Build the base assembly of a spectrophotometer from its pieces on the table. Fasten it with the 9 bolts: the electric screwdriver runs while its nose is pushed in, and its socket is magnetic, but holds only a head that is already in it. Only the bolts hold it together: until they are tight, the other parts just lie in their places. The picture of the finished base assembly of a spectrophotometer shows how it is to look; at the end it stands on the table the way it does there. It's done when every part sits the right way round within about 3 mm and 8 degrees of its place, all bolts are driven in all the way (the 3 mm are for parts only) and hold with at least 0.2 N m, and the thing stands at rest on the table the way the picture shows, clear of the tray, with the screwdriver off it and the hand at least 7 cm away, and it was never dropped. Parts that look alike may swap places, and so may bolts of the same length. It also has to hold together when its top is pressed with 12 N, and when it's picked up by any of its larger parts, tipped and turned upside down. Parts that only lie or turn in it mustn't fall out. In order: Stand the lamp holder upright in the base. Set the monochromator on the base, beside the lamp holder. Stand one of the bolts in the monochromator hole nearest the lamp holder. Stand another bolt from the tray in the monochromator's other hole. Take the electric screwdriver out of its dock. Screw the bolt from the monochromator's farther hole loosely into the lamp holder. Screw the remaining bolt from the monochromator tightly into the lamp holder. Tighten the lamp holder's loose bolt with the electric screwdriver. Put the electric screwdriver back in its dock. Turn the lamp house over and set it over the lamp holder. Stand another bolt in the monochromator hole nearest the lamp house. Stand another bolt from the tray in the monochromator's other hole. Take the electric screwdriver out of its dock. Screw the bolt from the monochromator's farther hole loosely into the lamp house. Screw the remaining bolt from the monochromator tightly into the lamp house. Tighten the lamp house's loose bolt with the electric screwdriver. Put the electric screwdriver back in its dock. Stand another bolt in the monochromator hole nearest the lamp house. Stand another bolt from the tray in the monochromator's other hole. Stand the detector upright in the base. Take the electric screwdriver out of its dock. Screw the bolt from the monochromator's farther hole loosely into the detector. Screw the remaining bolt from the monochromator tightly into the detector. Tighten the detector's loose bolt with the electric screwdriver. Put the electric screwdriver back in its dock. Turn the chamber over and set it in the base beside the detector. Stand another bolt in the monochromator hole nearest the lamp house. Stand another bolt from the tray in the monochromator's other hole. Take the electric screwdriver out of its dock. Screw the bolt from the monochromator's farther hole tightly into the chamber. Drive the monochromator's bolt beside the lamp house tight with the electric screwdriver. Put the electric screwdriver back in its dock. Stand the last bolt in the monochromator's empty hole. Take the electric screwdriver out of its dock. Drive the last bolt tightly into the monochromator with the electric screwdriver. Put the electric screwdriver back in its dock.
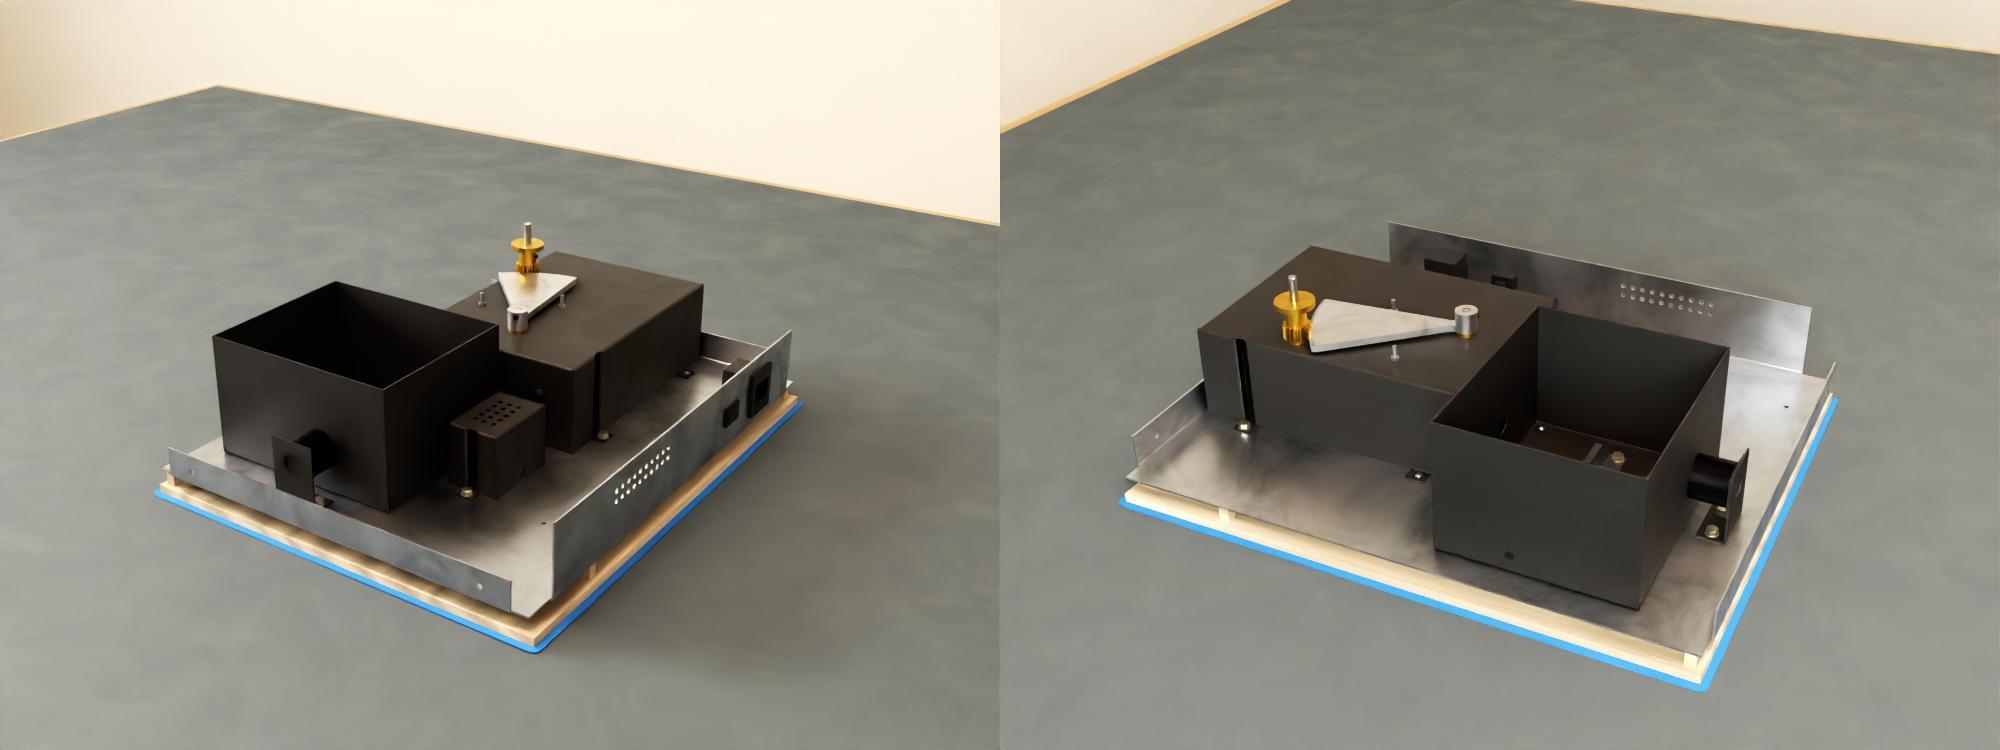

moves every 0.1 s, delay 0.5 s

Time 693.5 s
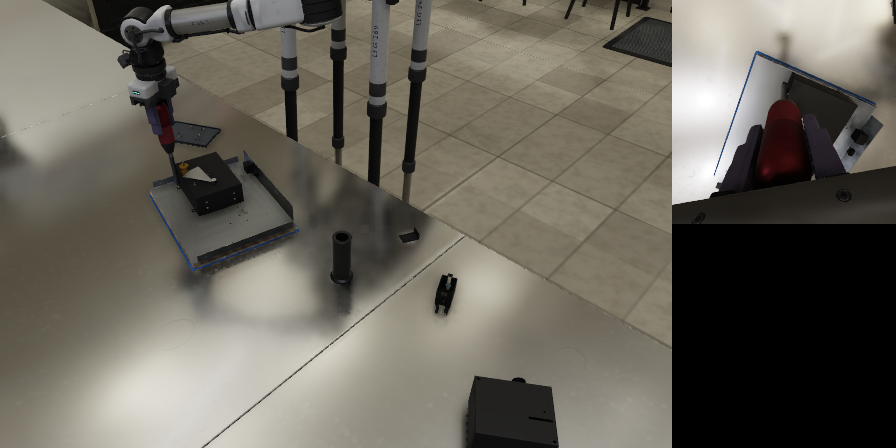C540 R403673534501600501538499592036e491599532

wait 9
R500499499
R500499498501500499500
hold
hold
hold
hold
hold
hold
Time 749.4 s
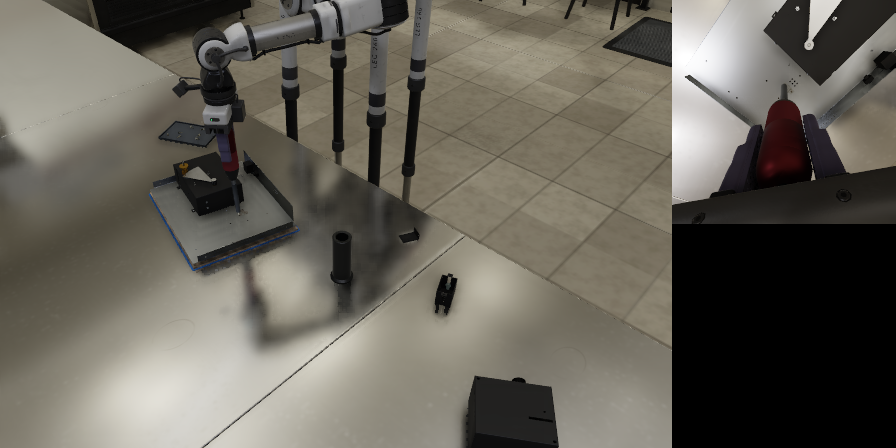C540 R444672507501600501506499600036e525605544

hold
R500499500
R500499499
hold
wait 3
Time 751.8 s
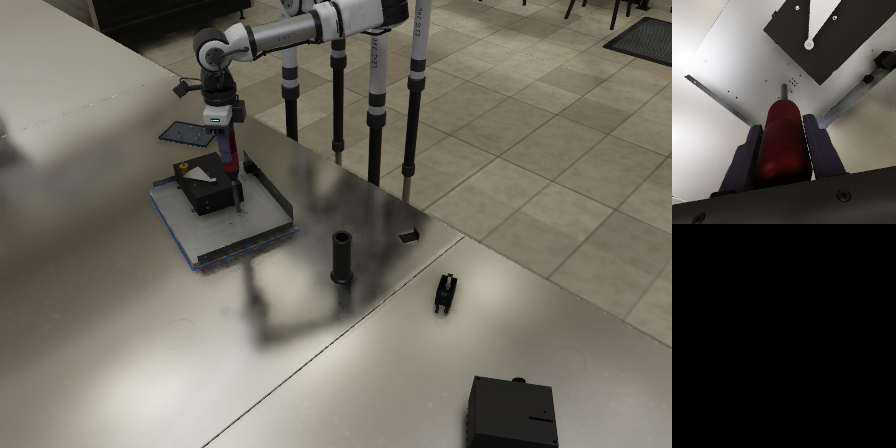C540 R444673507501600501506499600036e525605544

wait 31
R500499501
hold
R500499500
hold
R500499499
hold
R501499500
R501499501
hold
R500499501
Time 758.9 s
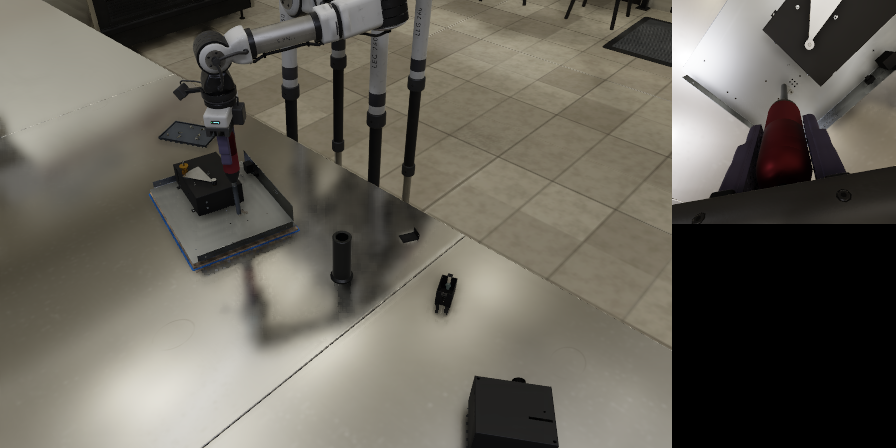C540 R444674507501600501506499600036e525606544

hold
hold
hold
hold
hold
hold
hold
hold
hold
R500500500
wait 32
R500501500
R500503500
R500505500
hold
hold
hold
hold
hold
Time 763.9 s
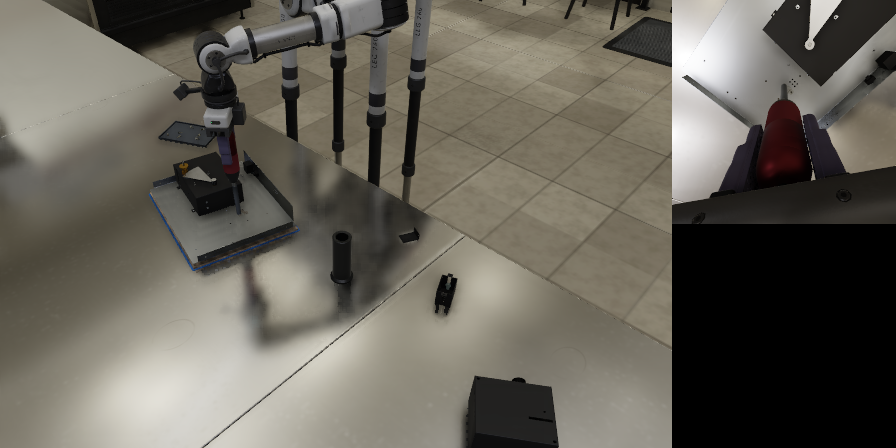C540 R444674507501600501506499600036e525606544

hold
hold
hold
hold
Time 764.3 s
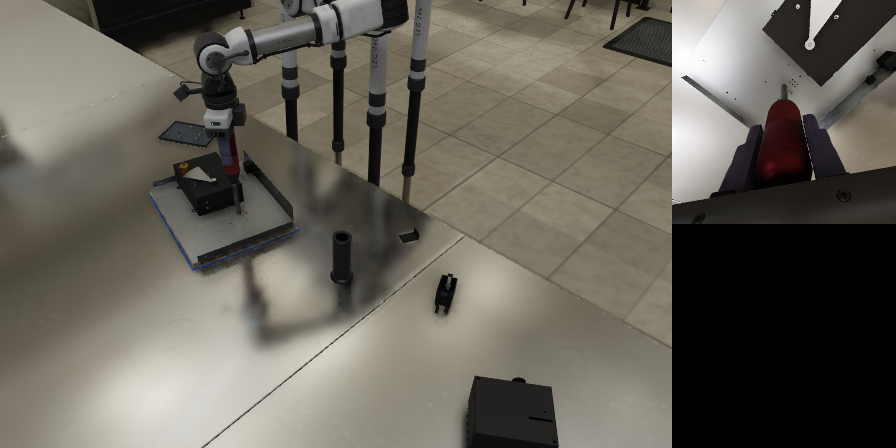C540 R444675507501600501506499600036e525606544

hold
hold
hold
hold
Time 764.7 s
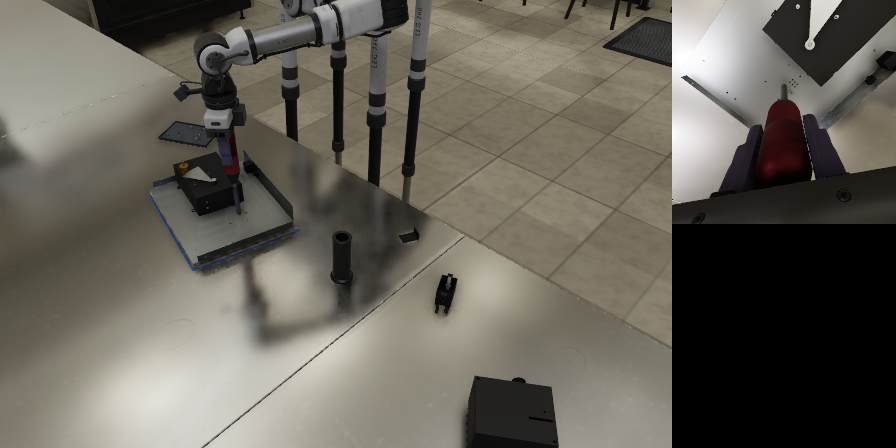C540 R444675507501600501506499600036e525606544

hold
hold
hold
hold
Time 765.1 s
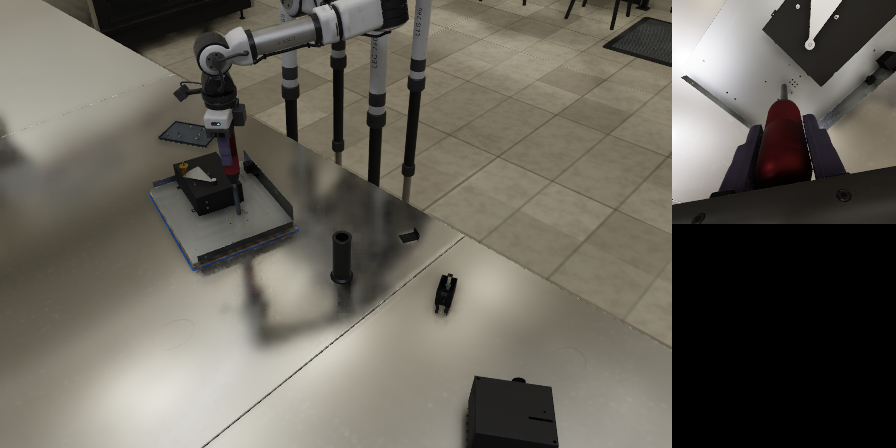C540 R444675507501600501506499600036e525606544

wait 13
R500499500
R500492500e500491500
R500486500e500484500
R500482500
R500488500e500489499
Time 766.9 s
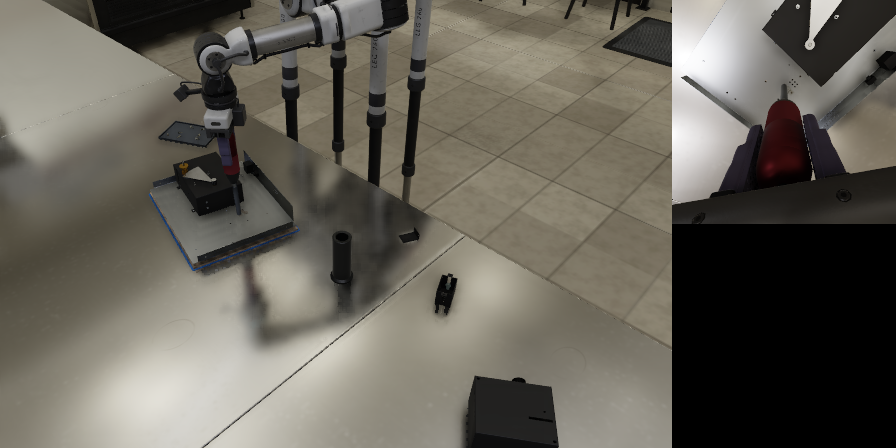C540 R444675507501600501506499600036e525606544

hold
hold
R500500501
hold
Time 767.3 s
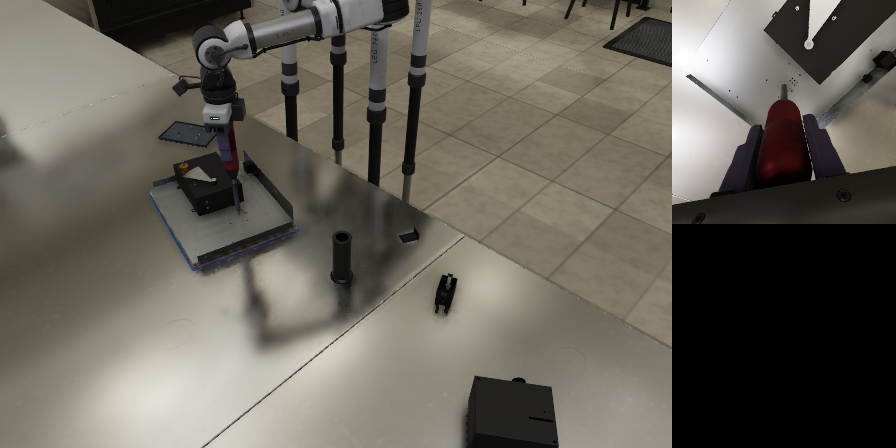C540 R444671507501600501506499600036e525603544

hold
hold
hold
hold
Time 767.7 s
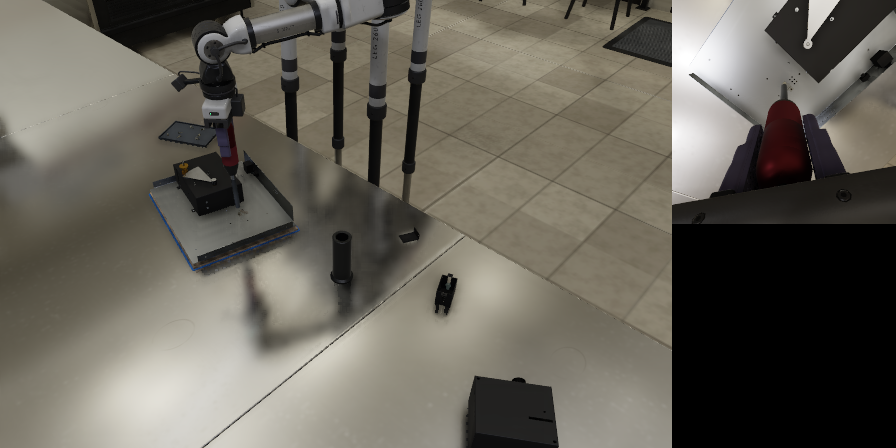C540 R444669507501600501506499600036e525600543

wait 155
R500498500
R500496500
R499489499
R499480499
R500473502500502500500
R501469507500505500500
R502469514500510501500
R503473523500515501500
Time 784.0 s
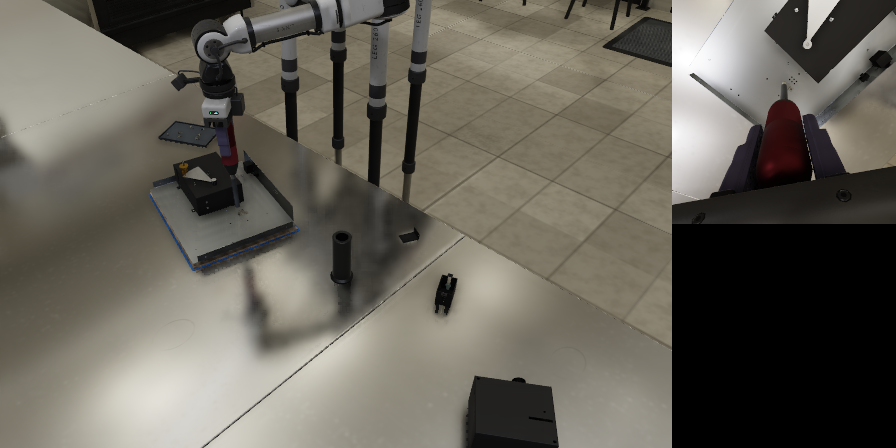C540 R444669507501600501506499600036e525600544

R504482529499519501500
R505495532499521501500
R504508531500520501500
R503519527500518501500
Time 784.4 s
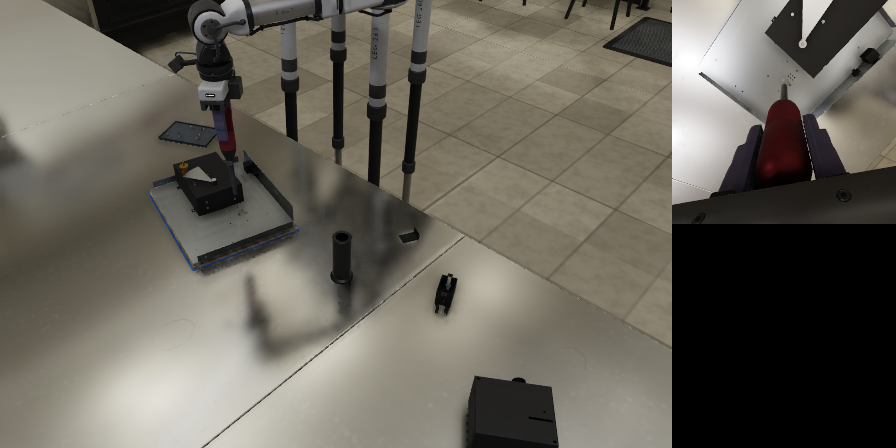C540 R444658508501600501509499600036e525595545

R501526519500513501500
R500529511500507500500
R500525505500503500500
R499517503
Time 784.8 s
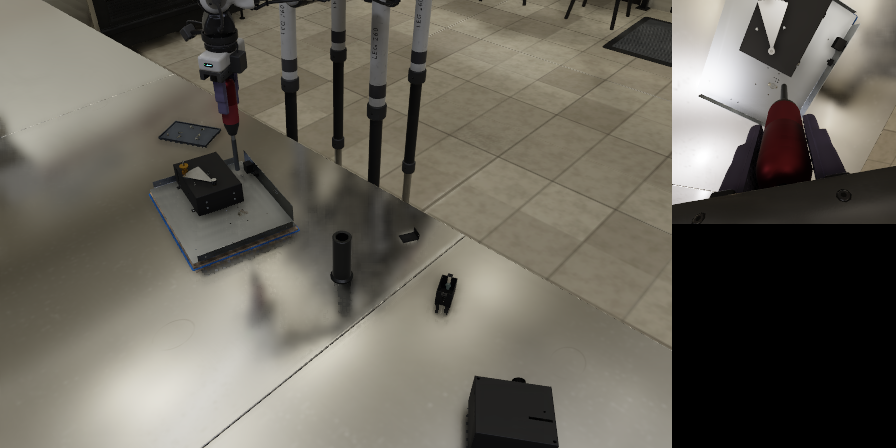C540 R445651520499600499535501594036e531592550

R500509501
hold
hold
hold
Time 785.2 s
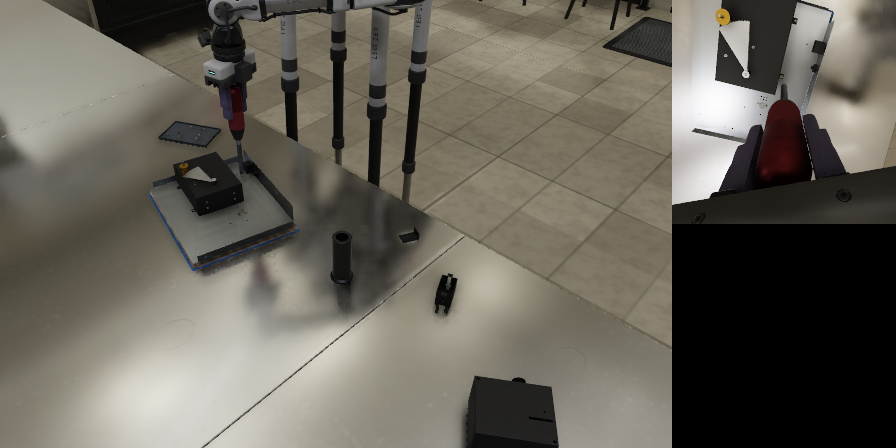C540 R446662529498600499553502585036e534598550

hold
hold
hold
hold
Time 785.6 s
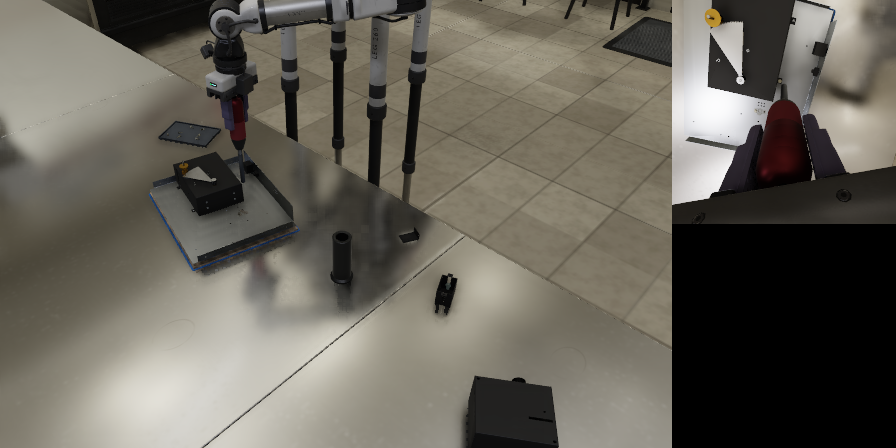C540 R445667529498600499554502584036e535601550

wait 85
R500500500
R499502500
R498504499
R497508498
R496510499
R497509499
R498507499
hold
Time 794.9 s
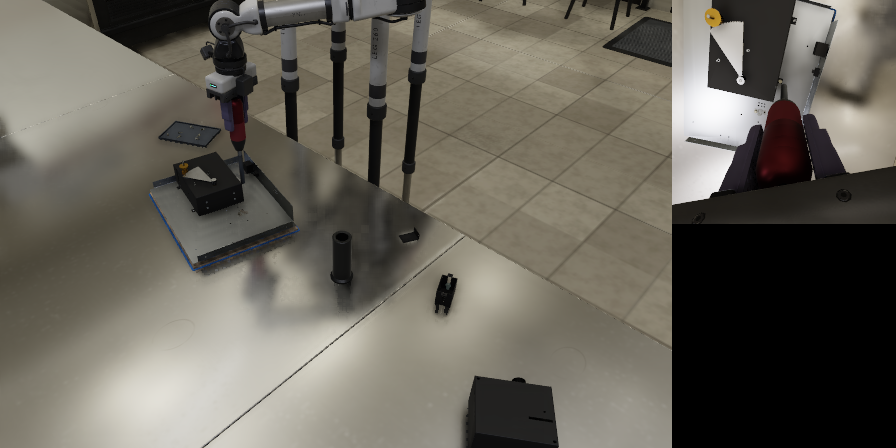C540 R445668529498600499554502584036e534601550

R499501500
hold
R500499500
hold
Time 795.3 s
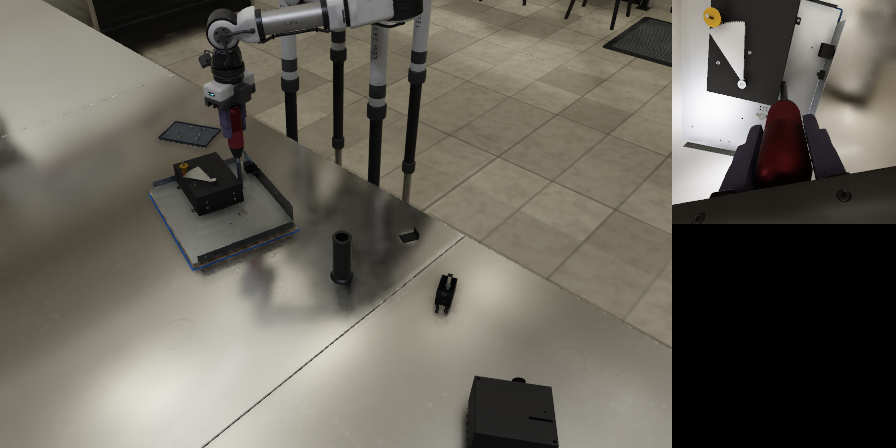C540 R444672528498600499554502584036e533603548

hold
hold
hold
hold
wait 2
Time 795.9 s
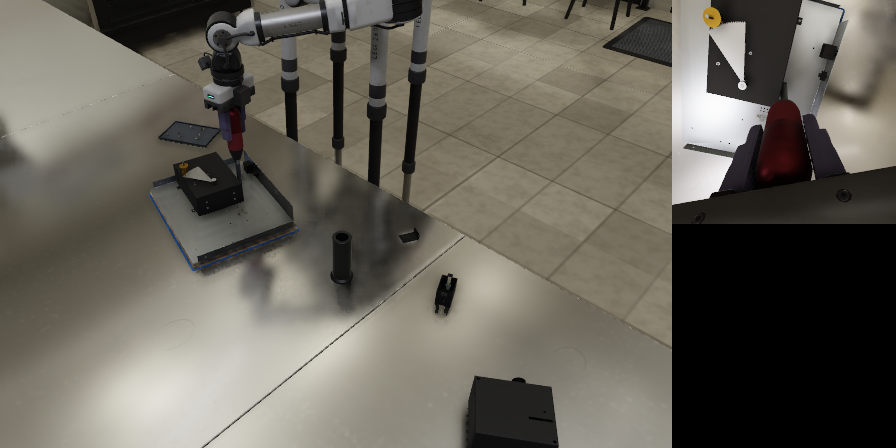C540 R443673528498600499554502584036e533604548

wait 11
R500500500
R500503500
R500505500e500507500
R500505500
R500498500e500497500
R500496500
hold
hold
hold
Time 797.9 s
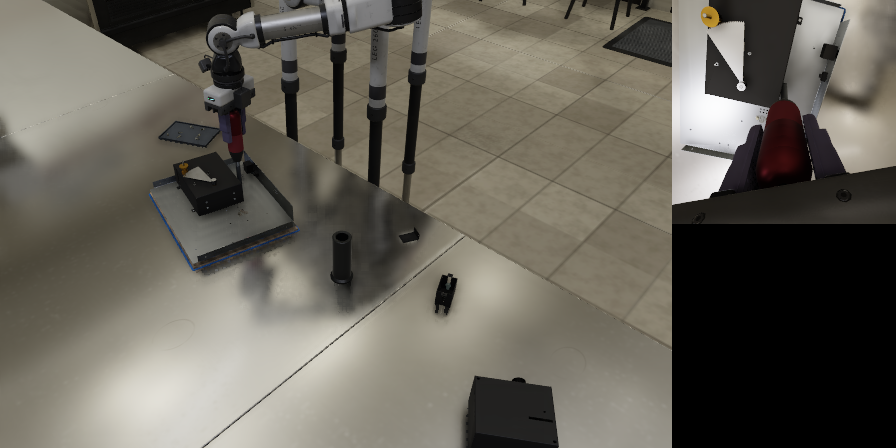C540 R444675528498600499554502584036e533605548

hold
hold
hold
hold
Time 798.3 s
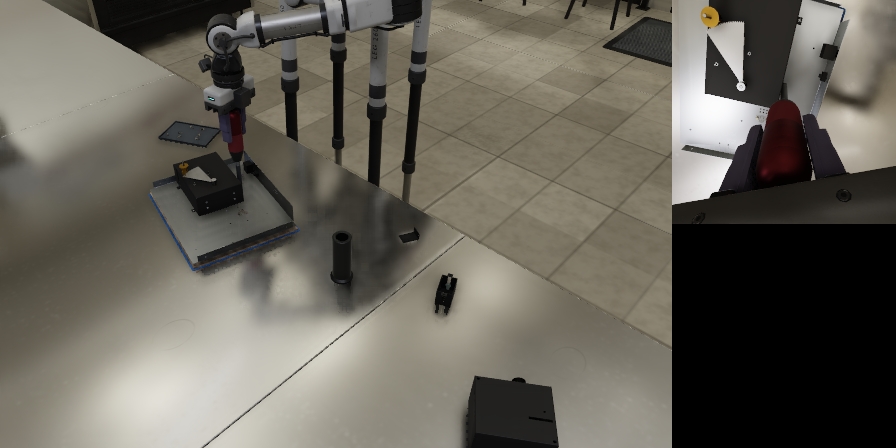C540 R443674528498600499554502584036e533605548

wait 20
R500500500
hold
R500500500
hold
hold
hold
hold
hold
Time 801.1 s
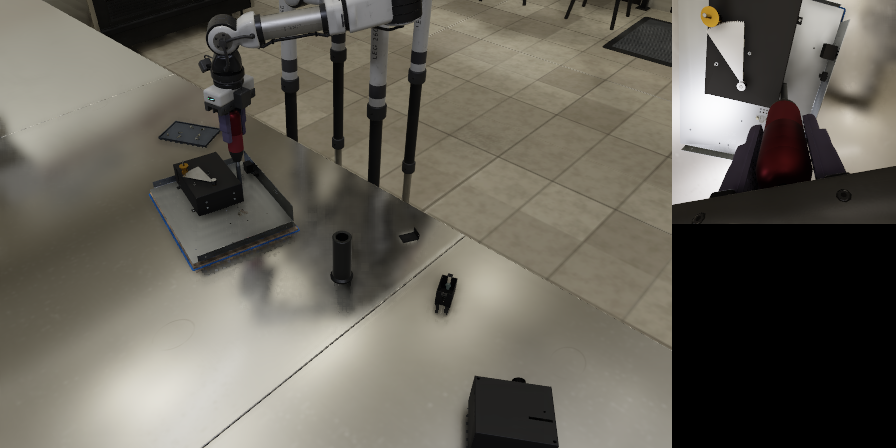C540 R444674528498600499554502584036e533605547

hold
hold
hold
hold
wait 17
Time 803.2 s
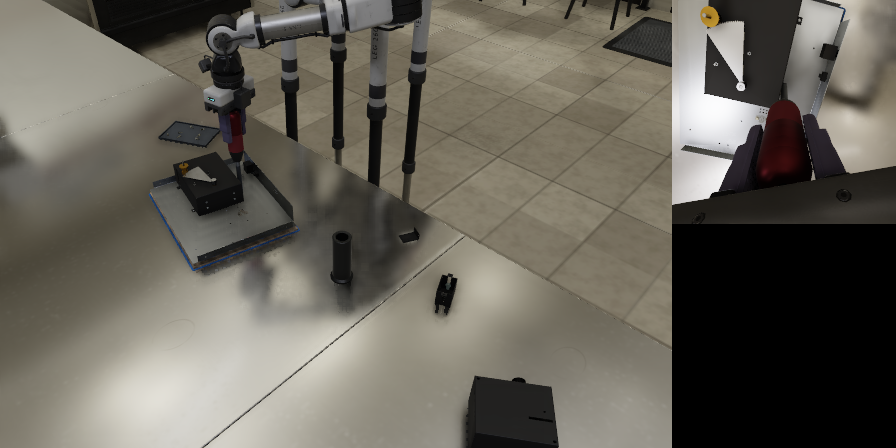C540 R443674528498600499554502584036e532605547

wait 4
R500498500
R500497500
R500495500
R500492500
R500490500
R500488500
R499487501
R500488500
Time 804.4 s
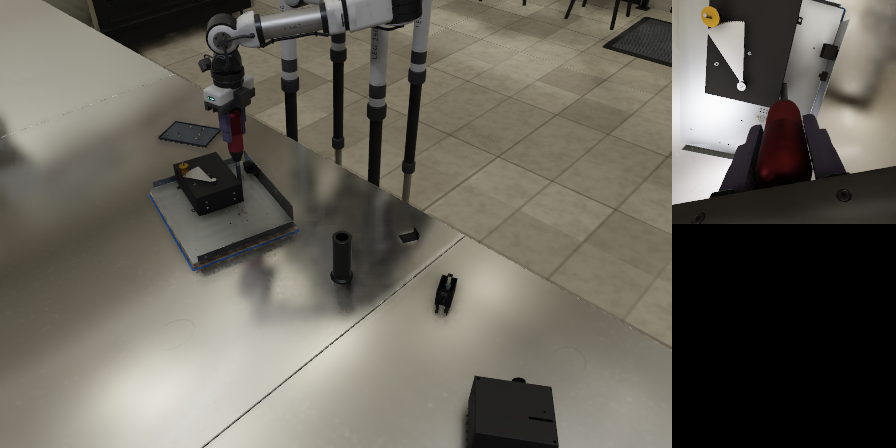C540 R443674528498600499554502584036e533605548

R500490500
R501493500
hold
hold
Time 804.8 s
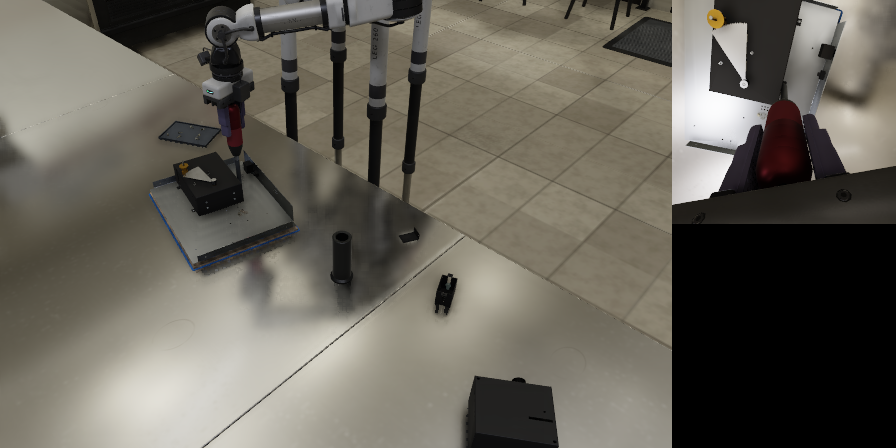C540 R443670528498600499554502584036e533603548

hold
hold
hold
hold
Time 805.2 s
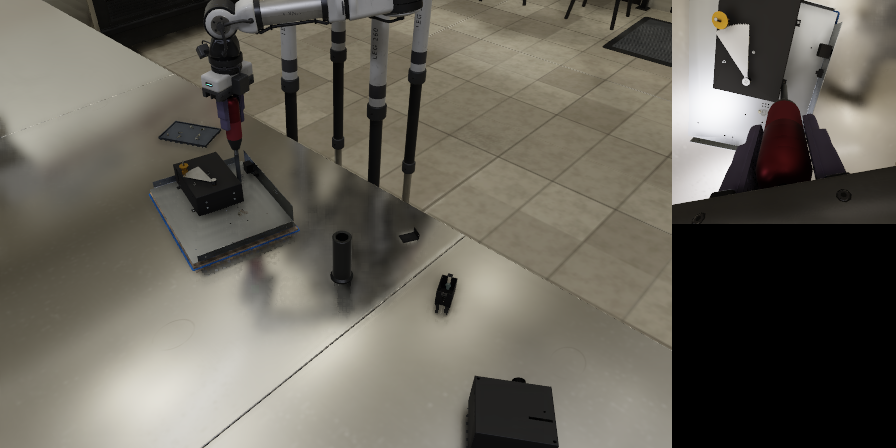C540 R443666528498600499554502584036e533601548

hold
hold
hold
hold
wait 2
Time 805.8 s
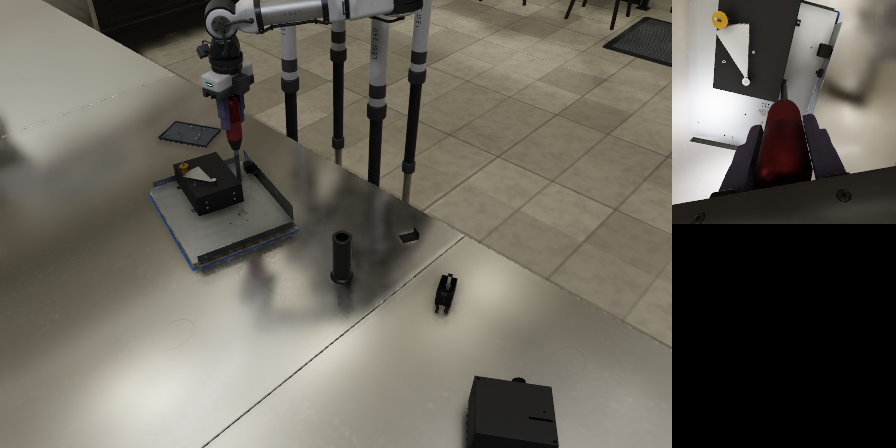C540 R444666528498600499554502584036e533601549

hold
hold
hold
hold
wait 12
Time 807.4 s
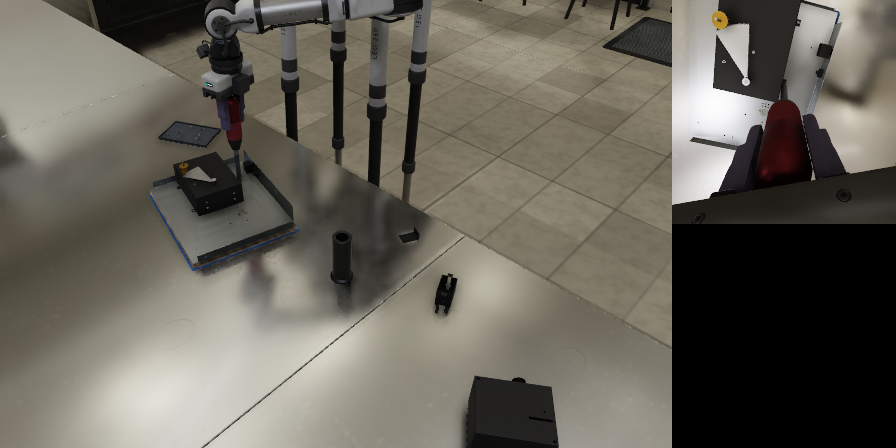C540 R444666528498600499554502584036e533601549

hold
hold
hold
hold
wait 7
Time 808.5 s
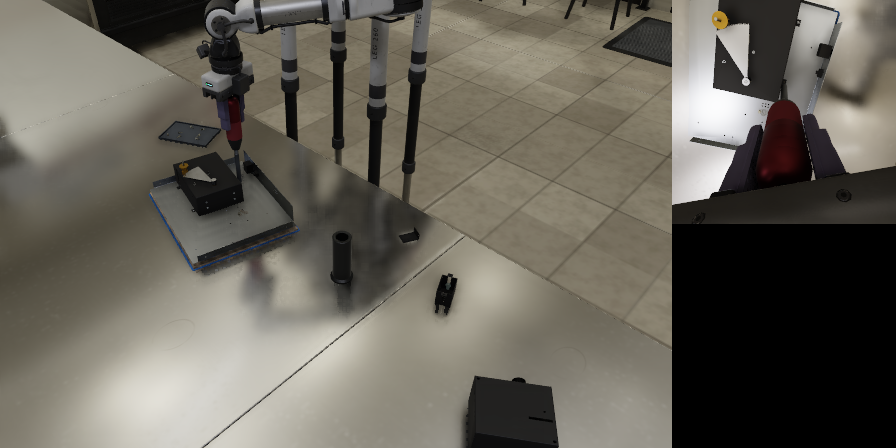C540 R444666528498600499554502584036e533601549

hold
R500498501
R501496500500501500500
R501494499500502500500
R502490496500507500500
R504485492500513500500
R505481486500519500500
R505481482499524500500
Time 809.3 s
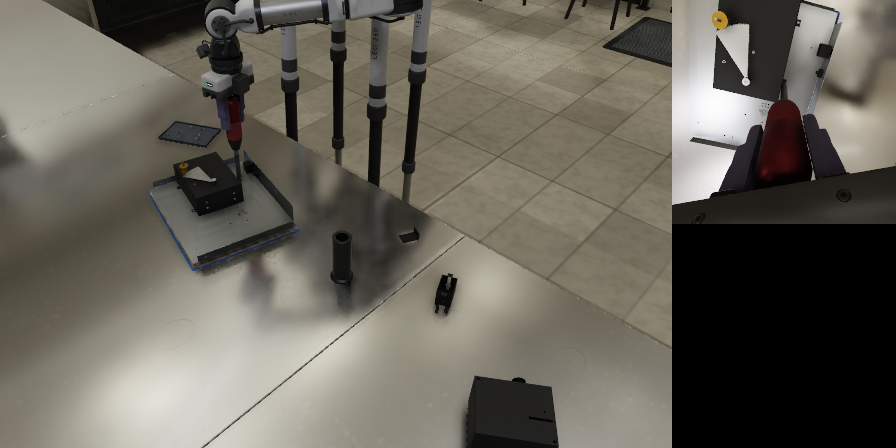C540 R444666528498600499554502584036e533601549

R505486480499527499500
R504493479499528499500
R504501480500527500500
R505508481500526500500
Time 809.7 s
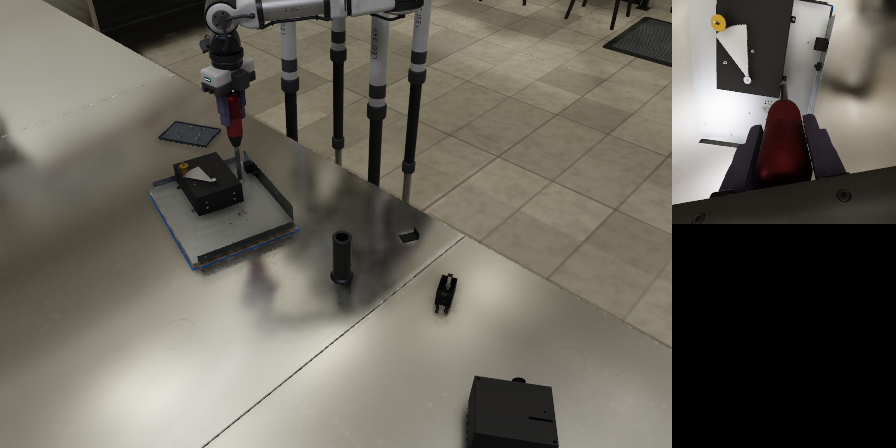C540 R445662526498600499563502578036e533600549

R504514484499522500500
R503518488499517500500
R502517493500510500500
R501511497500504500500
